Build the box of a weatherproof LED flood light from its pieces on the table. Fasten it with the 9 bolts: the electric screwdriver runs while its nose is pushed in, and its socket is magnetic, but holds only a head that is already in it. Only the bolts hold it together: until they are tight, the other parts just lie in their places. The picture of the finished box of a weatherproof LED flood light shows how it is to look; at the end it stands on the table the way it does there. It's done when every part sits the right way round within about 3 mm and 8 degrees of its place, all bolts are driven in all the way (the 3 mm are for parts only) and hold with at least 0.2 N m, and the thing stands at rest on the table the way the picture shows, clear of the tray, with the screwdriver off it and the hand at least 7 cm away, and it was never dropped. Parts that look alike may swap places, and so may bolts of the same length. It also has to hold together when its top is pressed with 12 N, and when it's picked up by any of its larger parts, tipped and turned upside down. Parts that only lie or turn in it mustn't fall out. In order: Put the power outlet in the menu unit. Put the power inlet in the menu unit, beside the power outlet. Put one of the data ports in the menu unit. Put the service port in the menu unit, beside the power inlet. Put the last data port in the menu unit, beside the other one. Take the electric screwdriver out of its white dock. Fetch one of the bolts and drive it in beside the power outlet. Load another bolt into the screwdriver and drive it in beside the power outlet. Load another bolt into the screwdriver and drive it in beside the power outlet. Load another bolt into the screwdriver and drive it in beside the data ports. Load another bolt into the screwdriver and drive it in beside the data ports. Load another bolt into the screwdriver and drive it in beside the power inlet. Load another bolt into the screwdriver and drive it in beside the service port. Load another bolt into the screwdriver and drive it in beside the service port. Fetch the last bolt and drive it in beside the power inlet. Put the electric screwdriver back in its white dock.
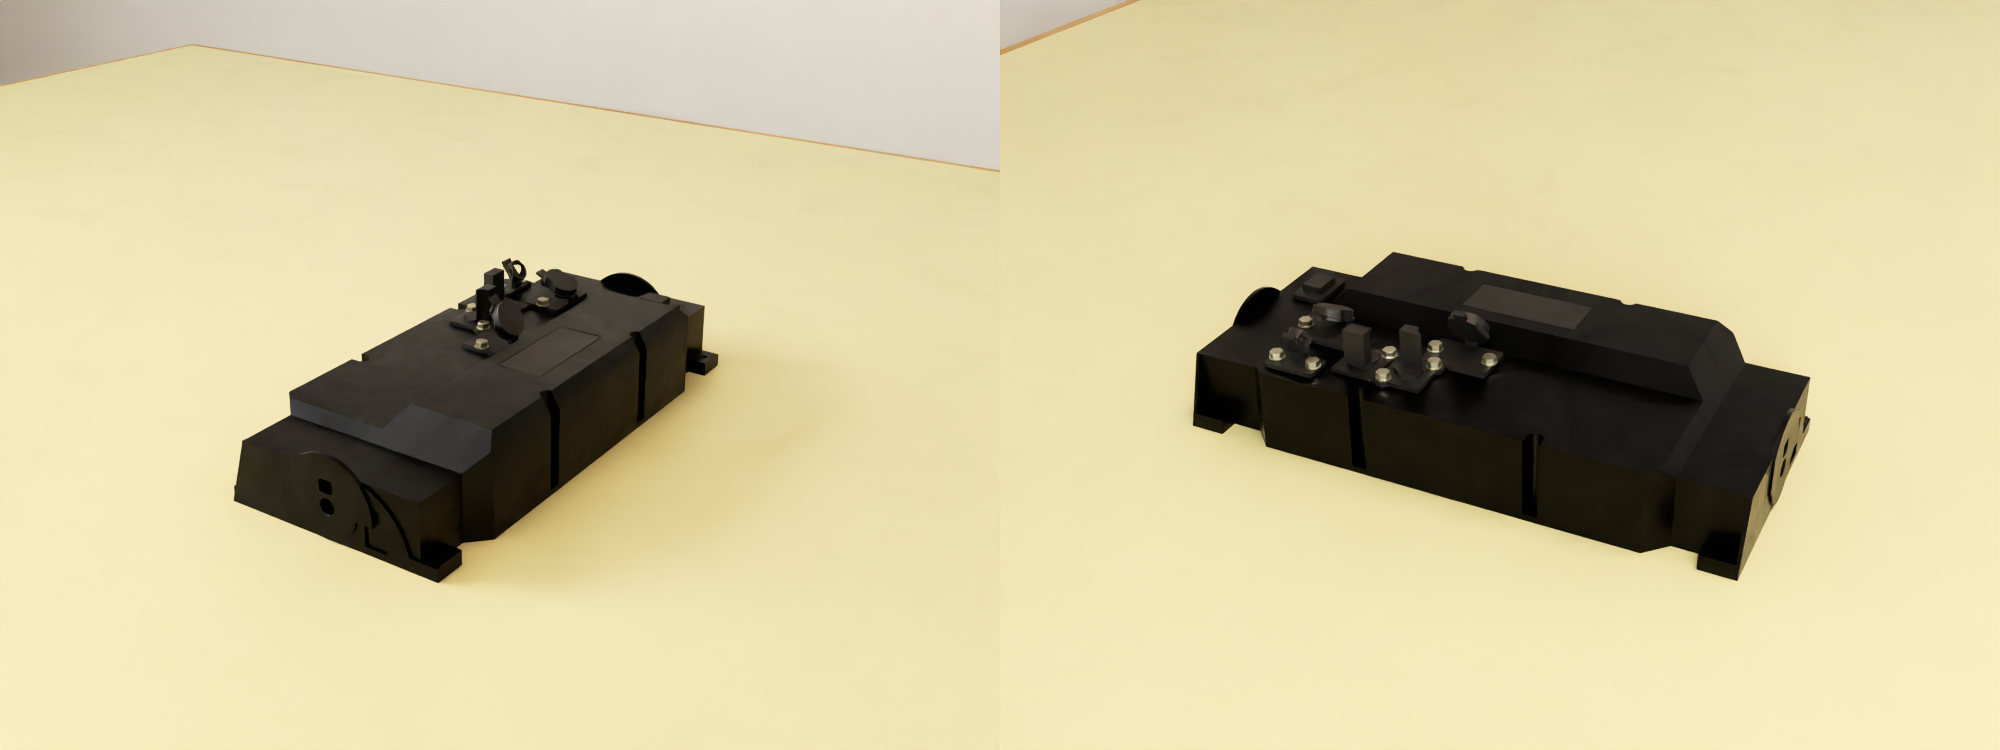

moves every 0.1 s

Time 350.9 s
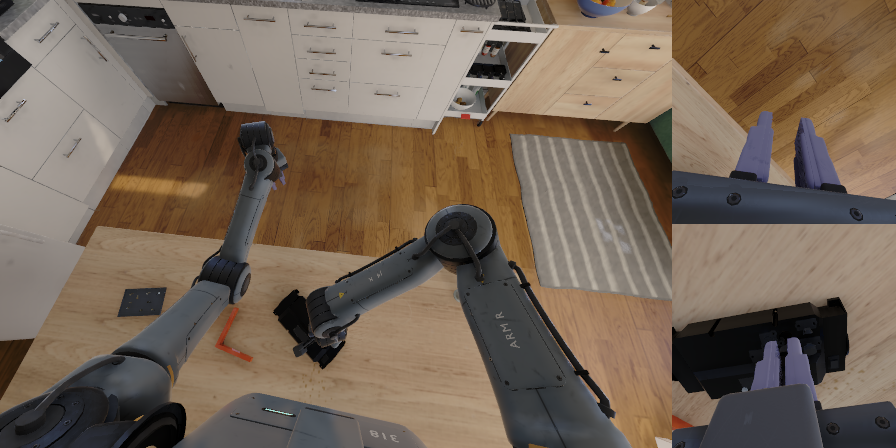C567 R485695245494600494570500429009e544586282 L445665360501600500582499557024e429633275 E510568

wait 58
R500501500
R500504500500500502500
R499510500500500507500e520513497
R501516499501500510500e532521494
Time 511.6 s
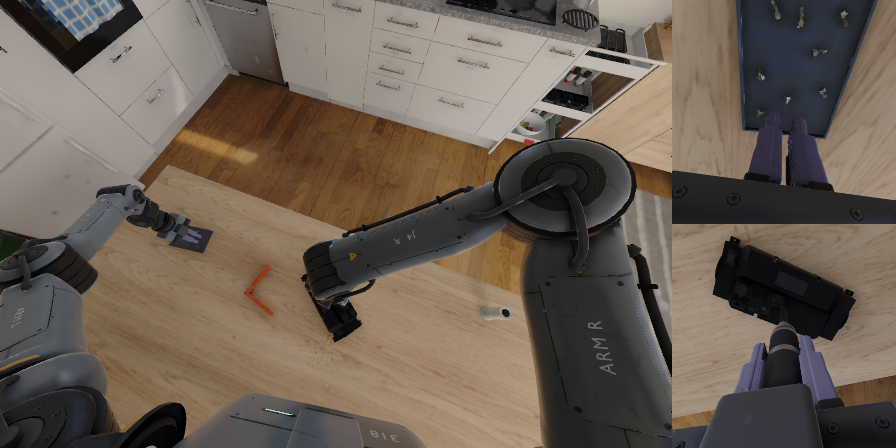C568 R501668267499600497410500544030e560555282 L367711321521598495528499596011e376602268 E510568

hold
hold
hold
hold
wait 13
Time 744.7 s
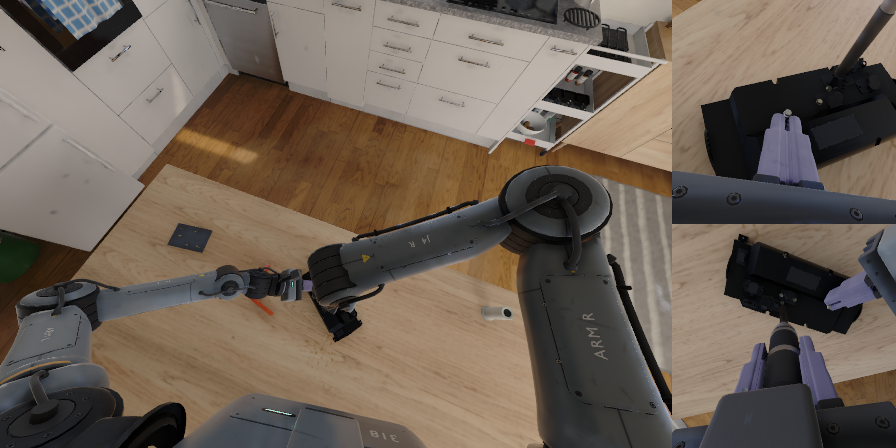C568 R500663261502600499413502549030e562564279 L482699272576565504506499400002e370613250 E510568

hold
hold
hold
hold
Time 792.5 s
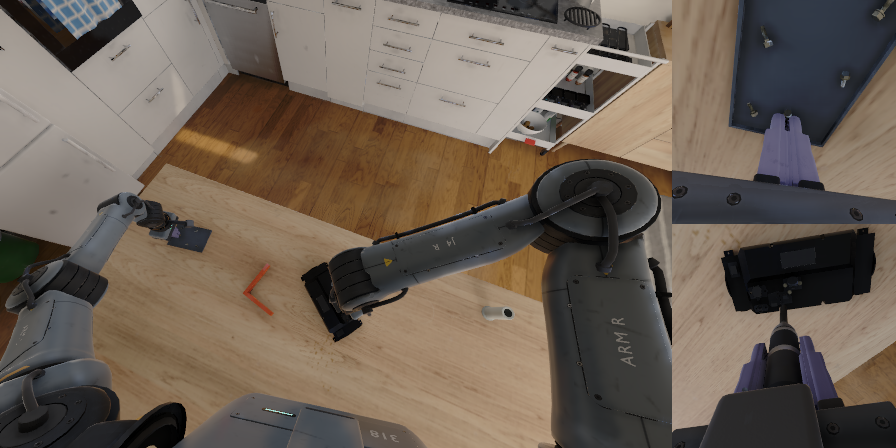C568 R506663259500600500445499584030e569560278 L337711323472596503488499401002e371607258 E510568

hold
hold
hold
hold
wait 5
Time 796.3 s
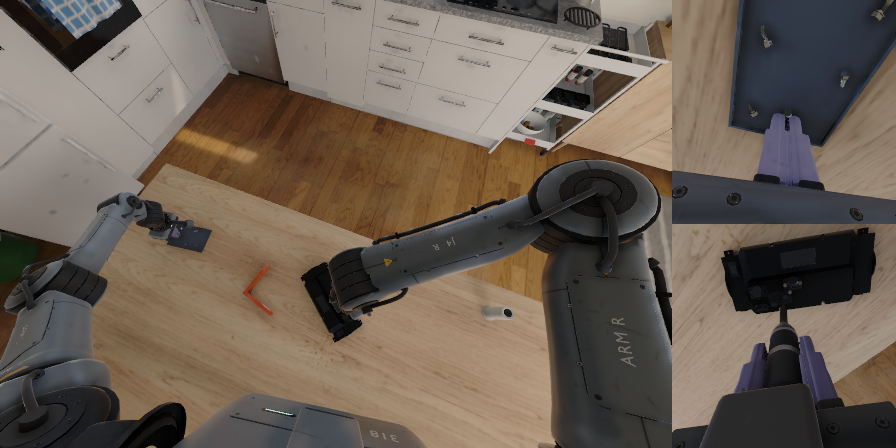C568 R506663259500600500445499584030e569560278 L337711323472596503488499401002e371607258 E510568

L501487500499501500500
L504483500498506500500
L509482498497511498500
L515485494496518497500
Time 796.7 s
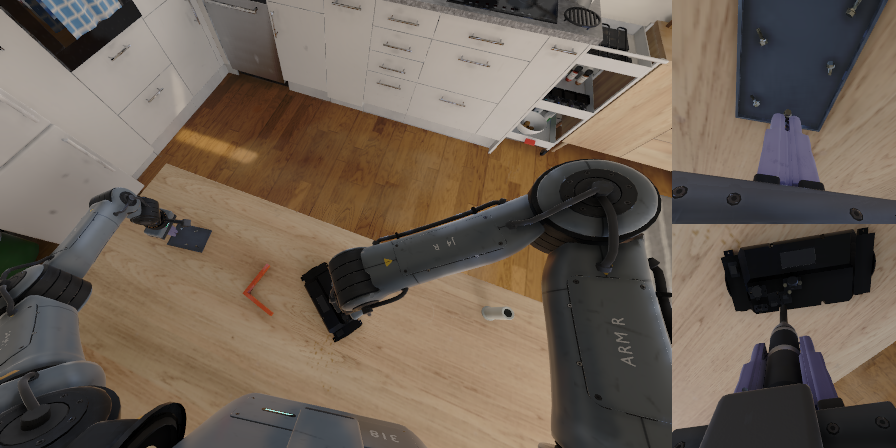C568 R506663259499600500445499584030e569560278 L339704323473596503479497402002e366603255 E510568

L521489492495525496500
L527494492493530495500
L528496492493532495500
L528496492494532495500
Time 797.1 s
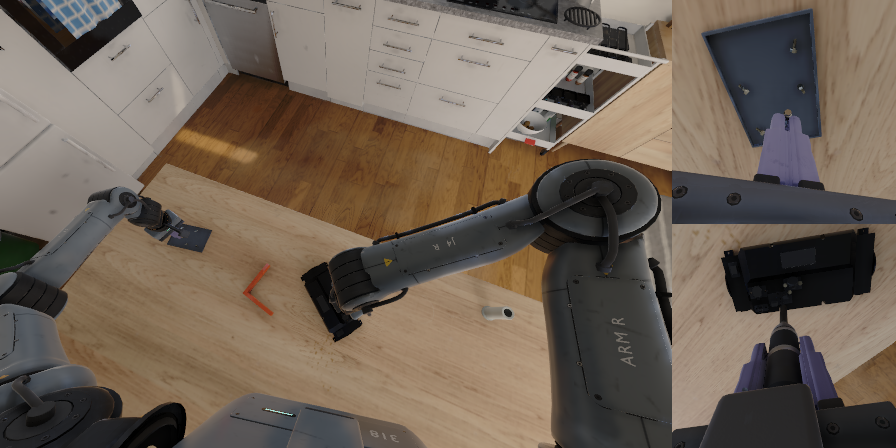C568 R506663260500600500445499584030e569560278 L350700319481598504440491421002e362599251 E510568

L528496491495532495500
L529497491496533495500
L529497492497533495500
L529497492497533495500
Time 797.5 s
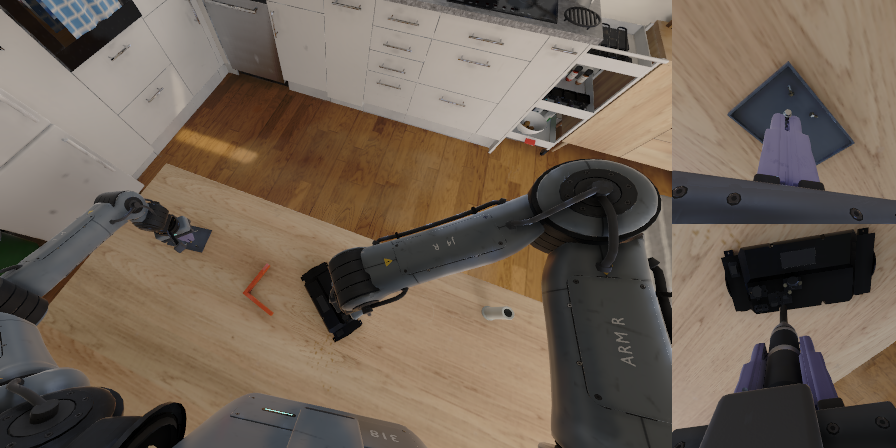C568 R506663259500600500445499584030e569560278 L362699315490599505408493461002e359595248 E510568

L529497492498533495500
L529498492499533495500
L528498492499533495500
L528498492500533495500
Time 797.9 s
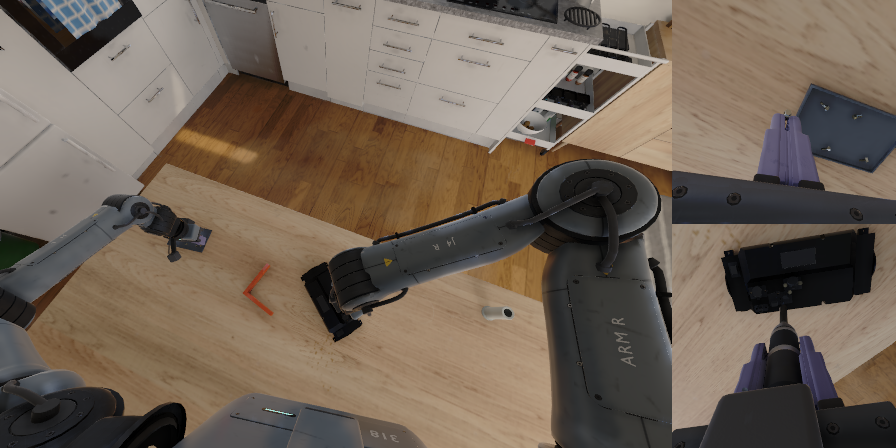C568 R506663259500600500445499584030e569560278 L375698312500600505401500511002e357593247 E510568

L529497492502532495500
L529498491502533495500
L528498491503533495500
L528497491504533495500
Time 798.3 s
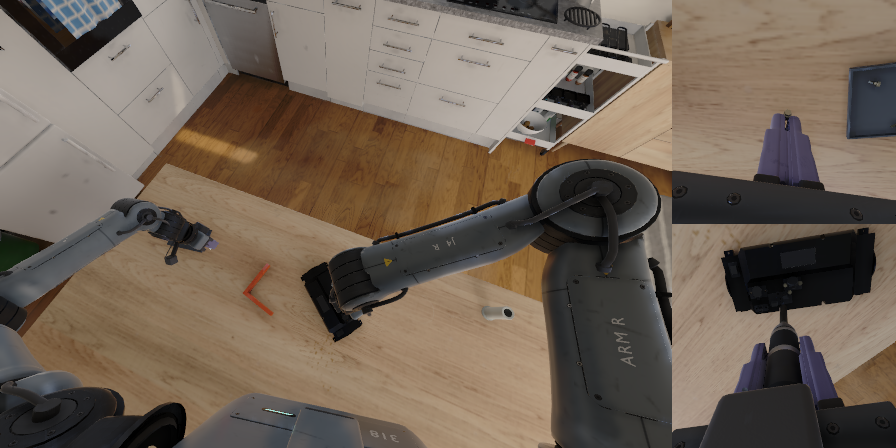C568 R506663259500600500445499584030e569560278 L387697308511599506418505557002e356591245 E510568

L528497490504533496500
L528498492505532496500
L529498492506532495500e499496501
L528498491507533495500
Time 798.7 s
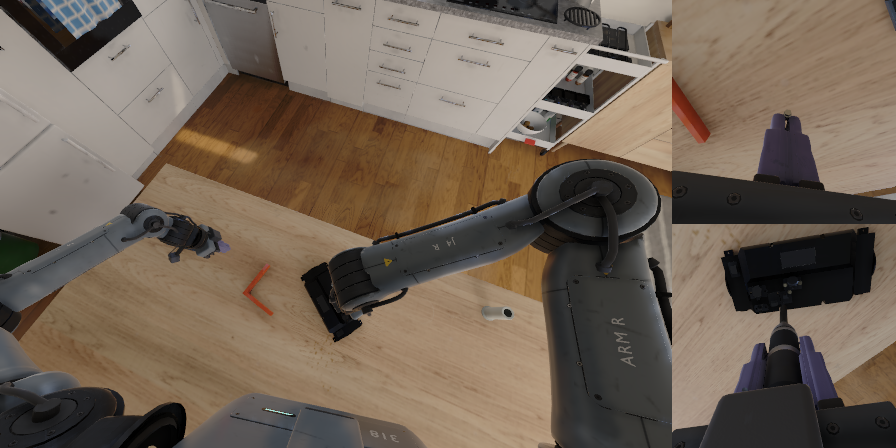C568 R506663259500600500445499584030e569560278 L400696304520598506456504590002e356590245 E510568

L527498492508532495500
L528499491508532495500
L529499492509532495500
L528498492510531495500
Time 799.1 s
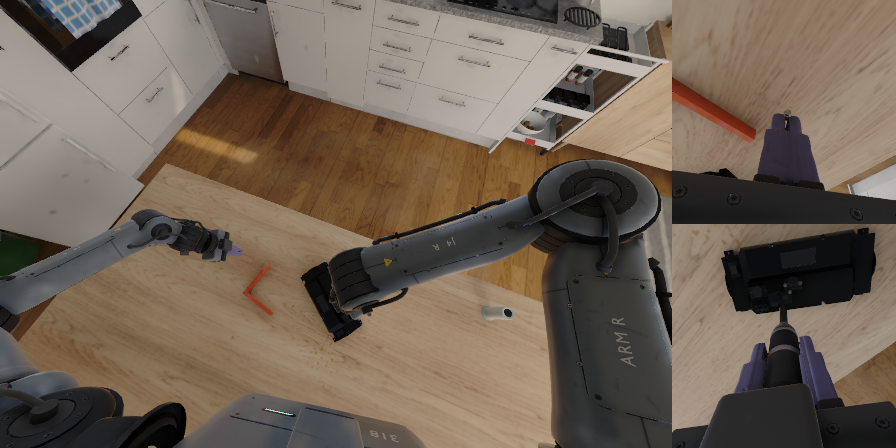C568 R506663259500600500445499584030e569560278 L412695300530595505504493600002e356590245 E510568

L528498492511531495500
L529499491512531496500
L530500492512531496500
L529500492513531495500
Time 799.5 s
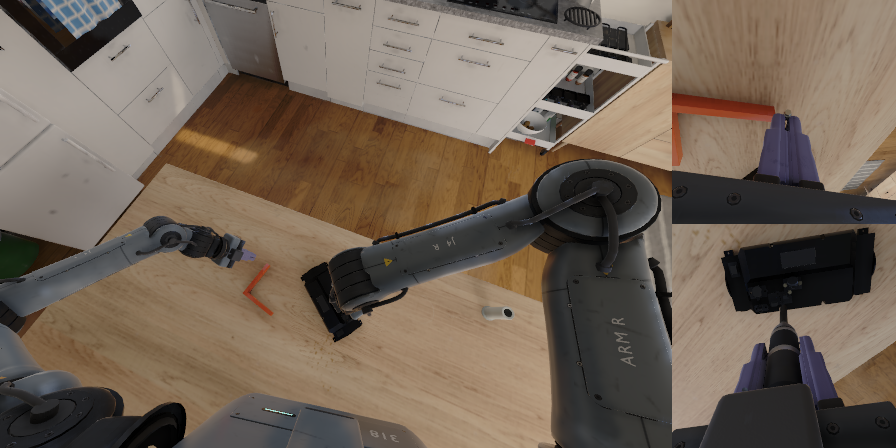C568 R506663259500600500445499584030e569560278 L423694297538592505543477587002e357592246 E510568

L529499492514530495500
L528499492515529496500
L528500492515529496500
L528500491515529495500
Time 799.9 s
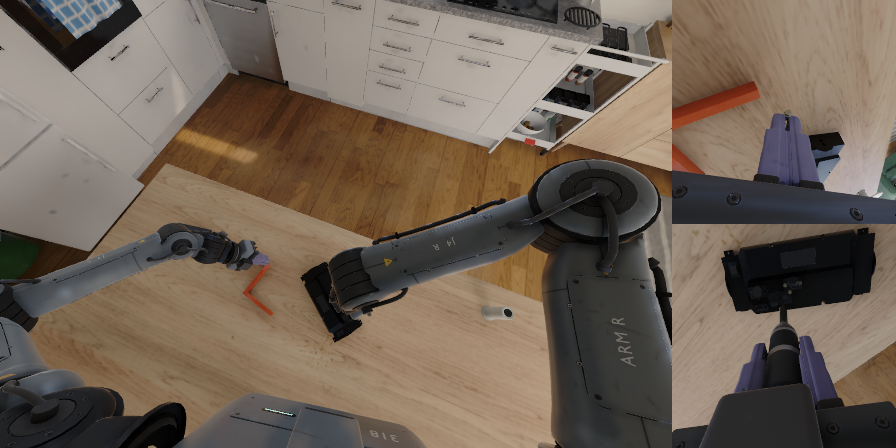C568 R506663259500600500445499584030e569560278 L437694293548588505576456547002e358595246 E510568

L528499492516529495500
L528499491517529496500
L529500491518528495500
L528501492519527495500
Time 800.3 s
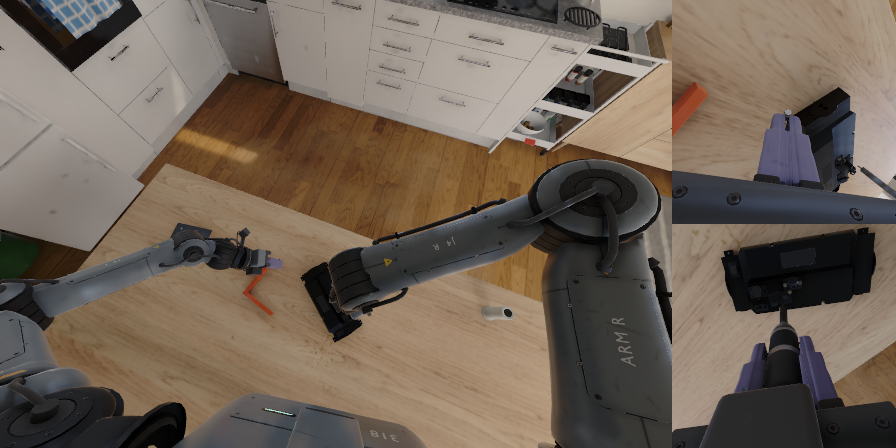C568 R506663259500600500445499584030e569560278 L448694289555584504584445504002e360599247 E510568

L528500492520527496500
L528499491520527496500
L528499491520526495500
L527500491521526495500
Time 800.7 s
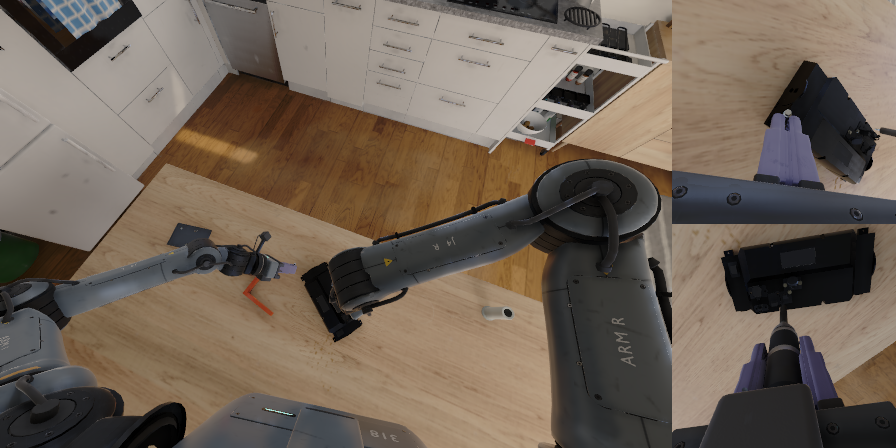C568 R506663259500600500445499584030e569560278 L462694285563577504568447450002e363604248 E510568

L527501491522525496500e508509506
L528501491523524496500
L529500492523524495500
L528502491523524495500
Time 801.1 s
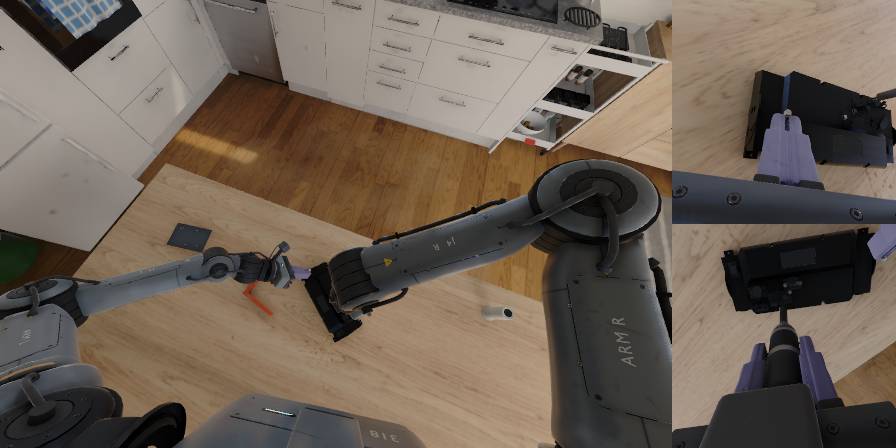C568 R506663259500600500445499584030e569560278 L475695281570571504539467414002e367608250 E510568

L528503492523523496500
L527505493520519496500
L524508495516514497500
L519510497511509498500
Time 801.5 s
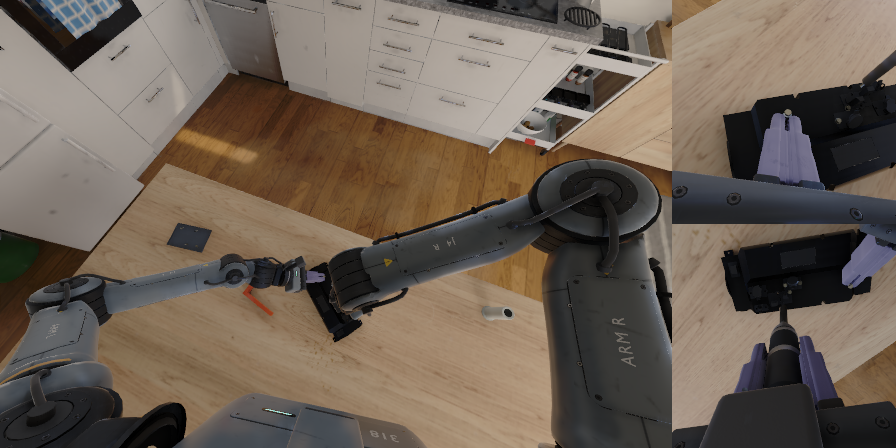C568 R506663259500600500445499584030e569560278 L486697278575566504510494401002e373615252 E510568

L513511499505505499500
L507508500502502500500
L502505500
L500503500
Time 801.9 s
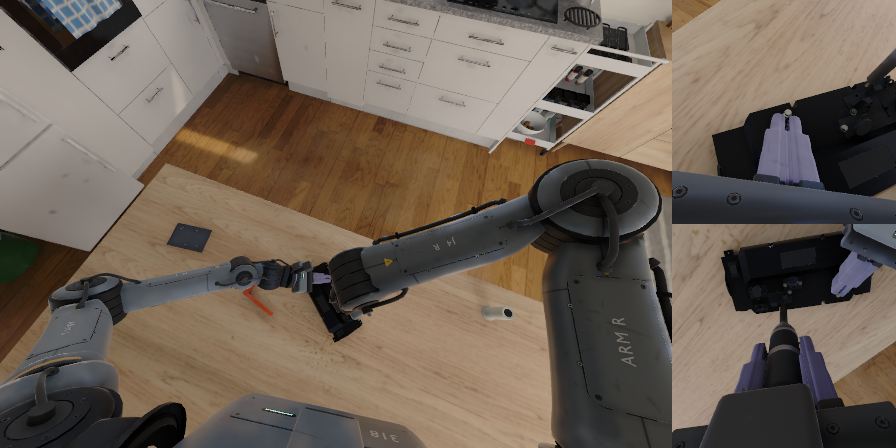C568 R506663259500600500445499584030e569560278 L490701278576565504505500400002e376618253 E510568

hold
hold
hold
hold
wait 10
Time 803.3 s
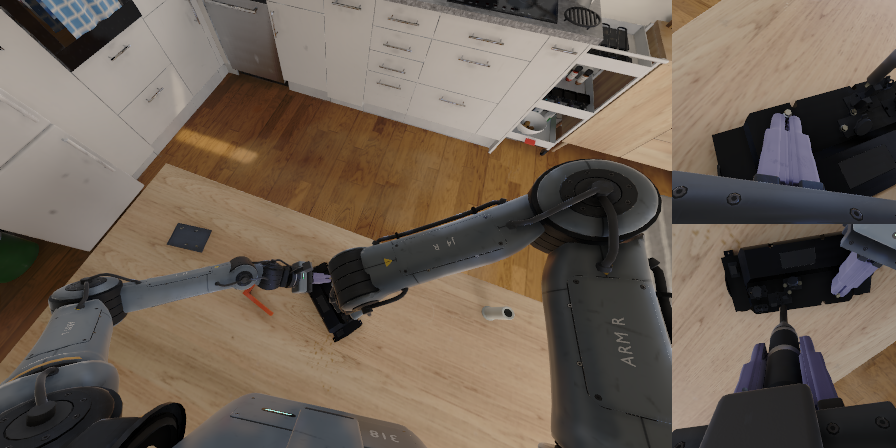C568 R506663259499600500445499584030e569560278 L490701278576565504505500400002e376618253 E510568

hold
hold
hold
hold
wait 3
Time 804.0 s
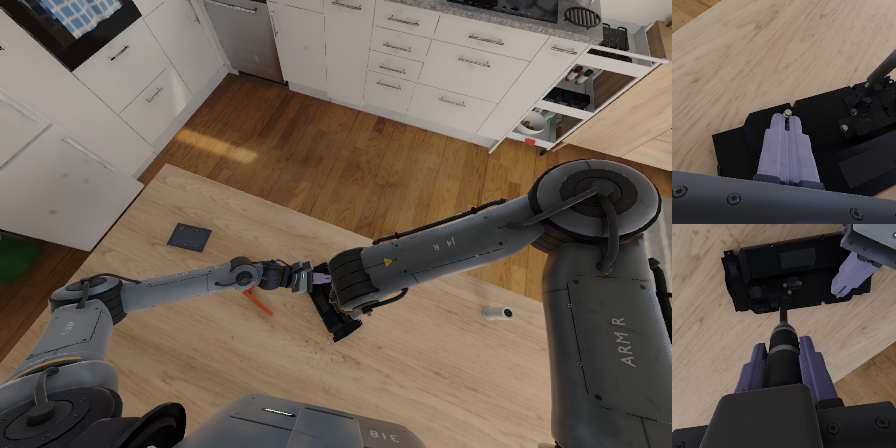C568 R506663259499600500445499584030e569560278 L490701278576565504505500400002e376618253 E510568

hold
hold
hold
hold
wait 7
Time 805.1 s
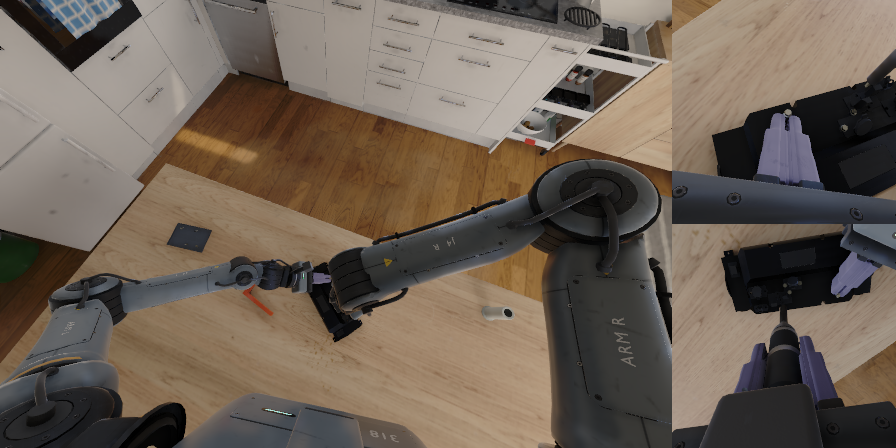C568 R506663259499600500445499584030e569560278 L490701278576565504505500400002e376618253 E510568

hold
hold
hold
hold
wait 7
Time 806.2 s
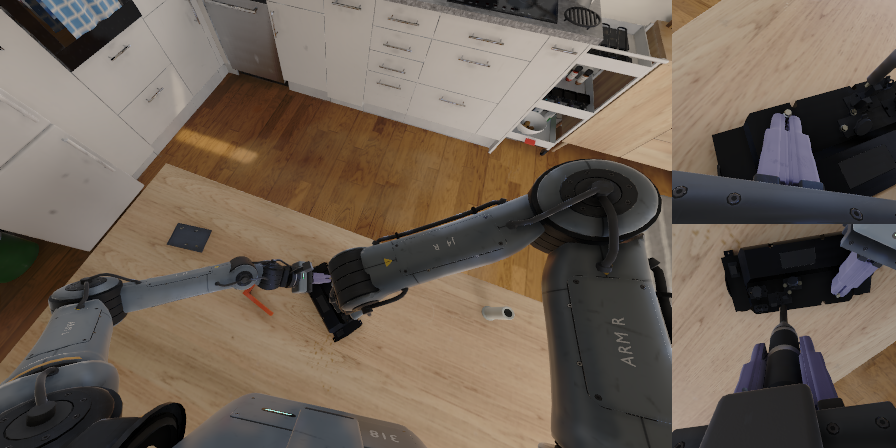C568 R506663259499600500445499584030e569560278 L490701278576565504505500400002e376618253 E510568

hold
hold
hold
hold
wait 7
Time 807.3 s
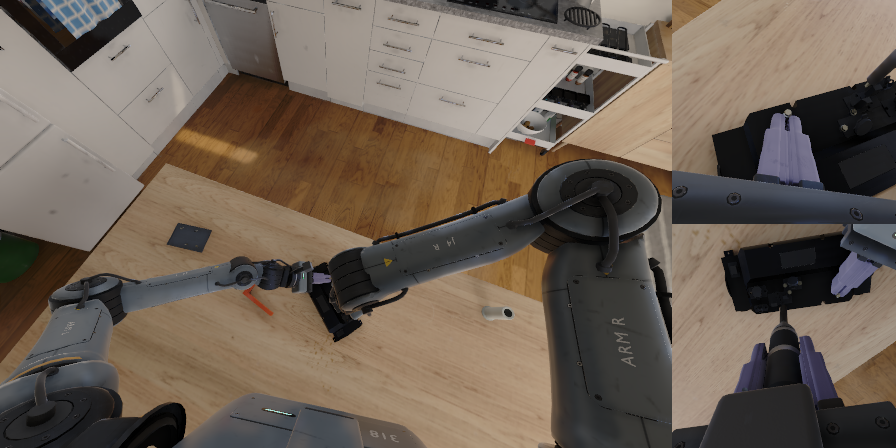C568 R506663259500600500445499584030e569560278 L490701278576565504505500400002e376618253 E510568

R500501500
R500505500
R501511500e502513500
R501511500499500500500 Le500500501
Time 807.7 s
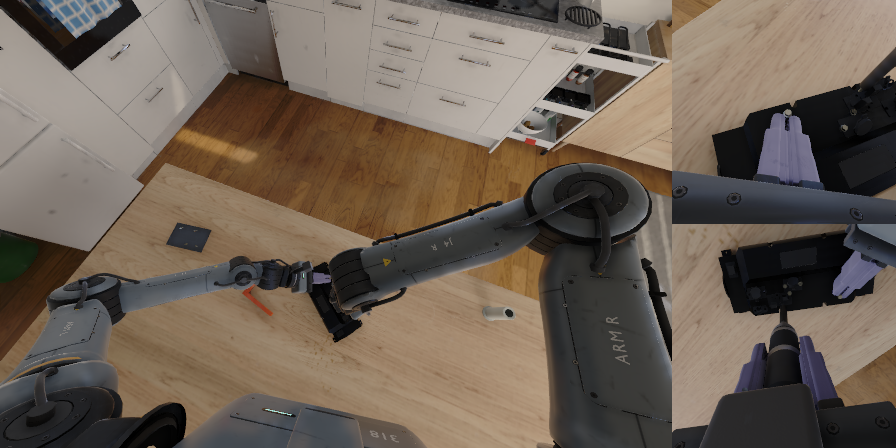C568 R506667260500600500446500584030e569563278 L490701278576565503505500400002e375619254 E510568

Re502508500
hold
hold
hold
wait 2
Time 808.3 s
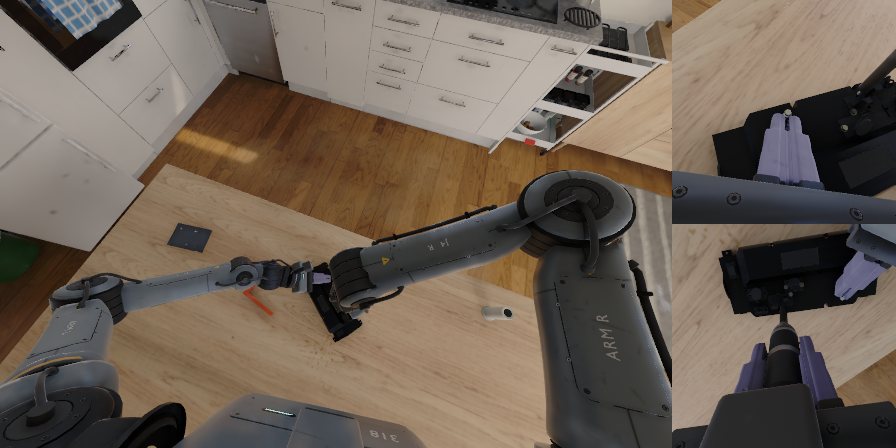C568 R507667260500600500445500584030e569565278 L490701278576565504505500400002e376618253 E510568

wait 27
R500501499
R500503499
R500503500
hold
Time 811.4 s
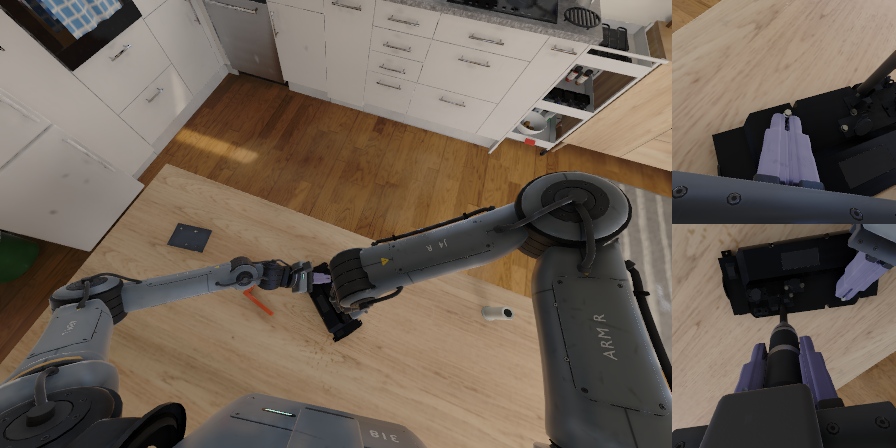C568 R507669259500600500445500584030e569566278 L490701278576565504505500400002e376618253 E510568

hold
hold
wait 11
R500500500e501504500
R500501500
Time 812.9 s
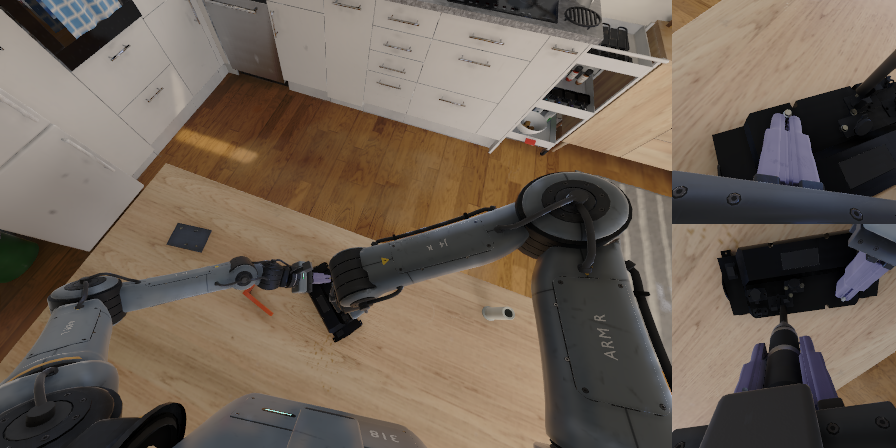C568 R506670260500600500446500584030e569567278 L490702279576565503505500400002e375619254 E510568

R500502500
hold
R500500500
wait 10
R500500500
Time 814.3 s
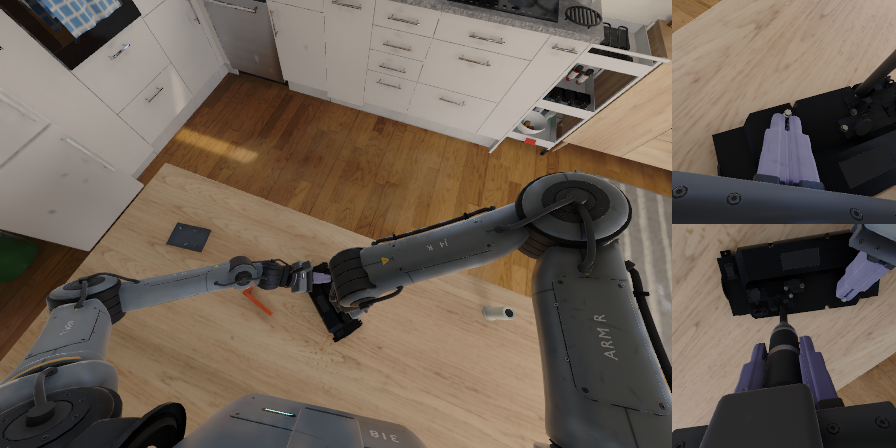C568 R506669260500600500446500584030e569568278 L490701279576565503505500400002e375619254 E510568

R500502500
R500503500
R500503500
hold
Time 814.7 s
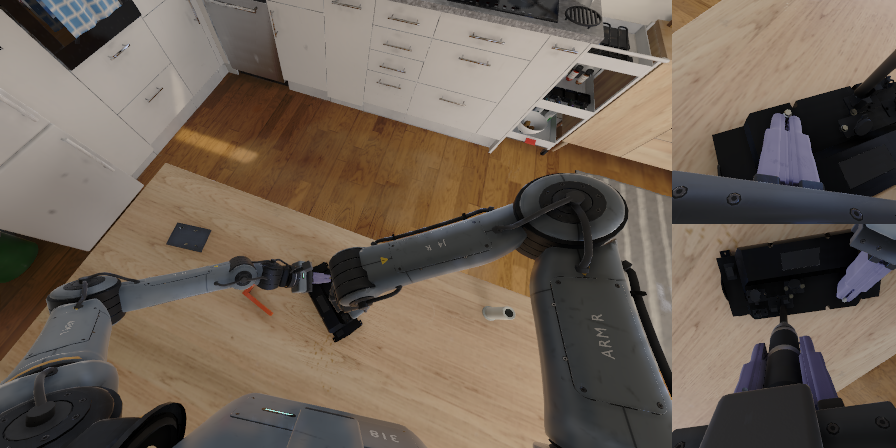C568 R506670260500600499446500584030e569568278 L490701279576565503505500400002e375619254 E510568

R500503500
R500504500
hold
hold
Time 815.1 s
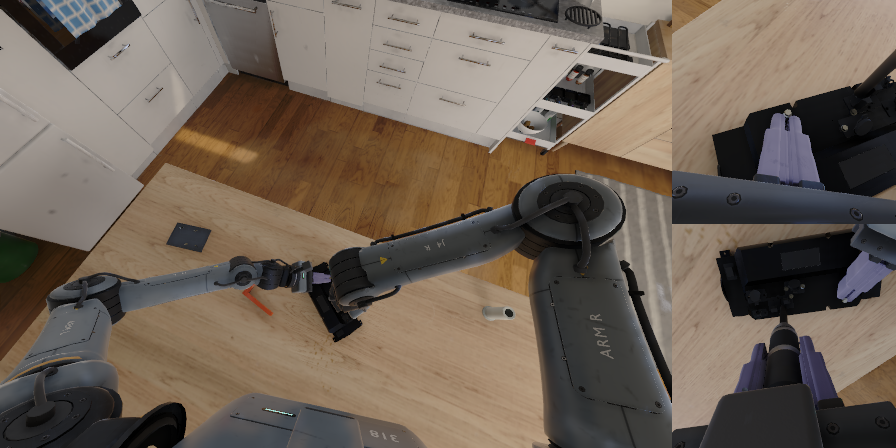C568 R506671260500600499446501584030e569569278 L490701279576565503505500400002e375619254 E510568

R500504500
hold
hold
hold
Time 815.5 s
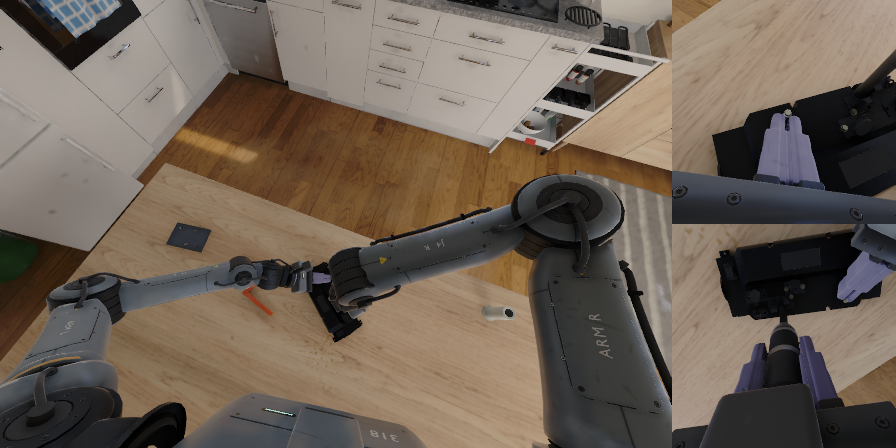C568 R506671260500600499446501584030e569569278 L490701279576565503505500400002e375619254 E510568

hold
hold
Re510527496
R501504500
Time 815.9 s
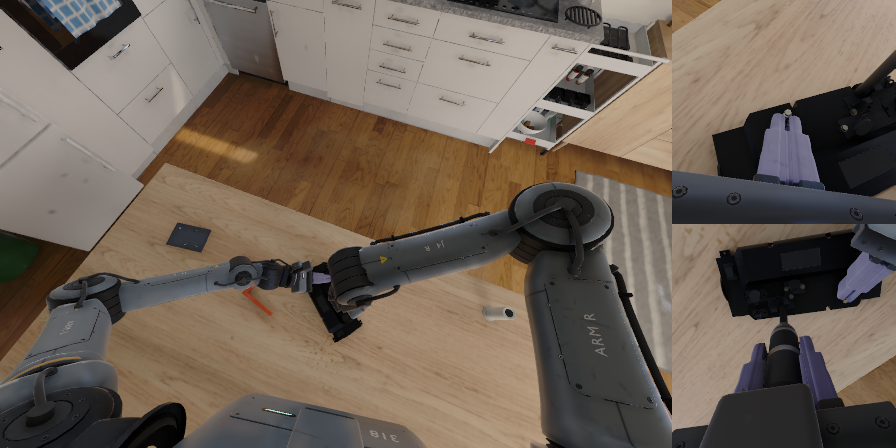C568 R506671260500600499446501584030e570573278 L490701279576565503505500400002e375619254 E510568

R501505500
hold
R500503500501500500500
R500504499
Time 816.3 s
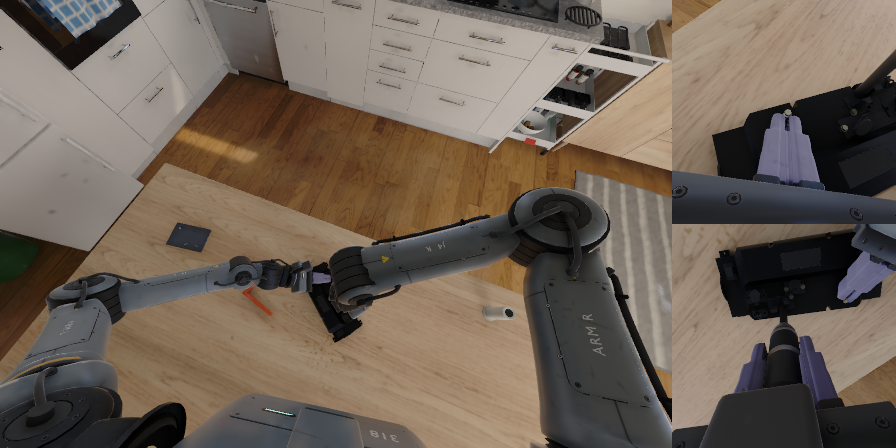C568 R506671260500600499445500584030e571575277 L490701279576565503505500400002e375619254 E510568

hold
R500504500
hold
R500505500
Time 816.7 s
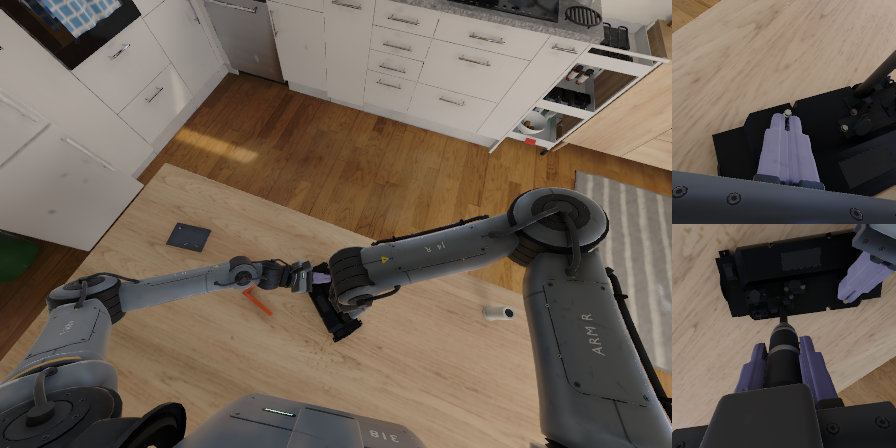C568 R506671260500600500445500584030e571575277 L490701279576565503505500400002e375619254 E510568

hold
hold
hold
hold
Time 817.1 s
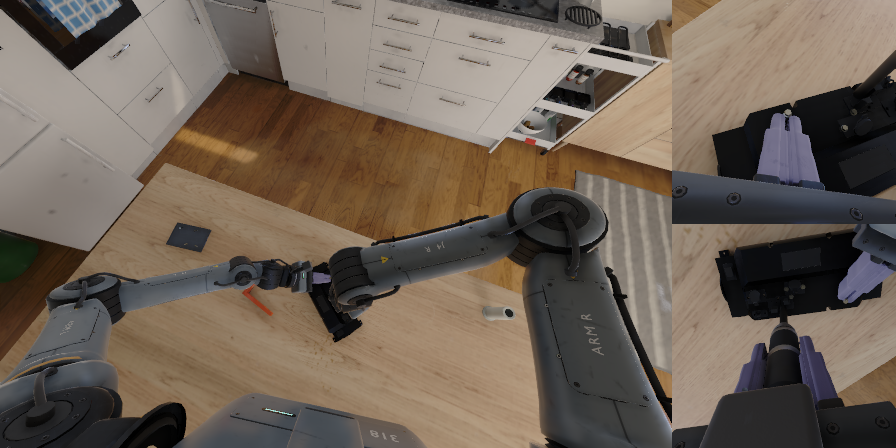C568 R506671260500600500445500584030e571575277 L490701279576565503505500400002e375619254 E510568

hold
hold
hold
hold
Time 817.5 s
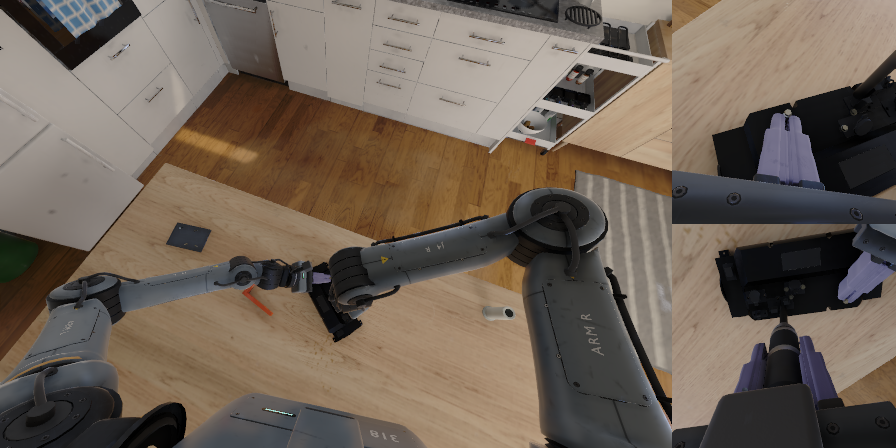C568 R506671260500600500445500584030e571575277 L490701279576565503505500400002e375619254 E510568

hold
R501504500
R501505500
hold
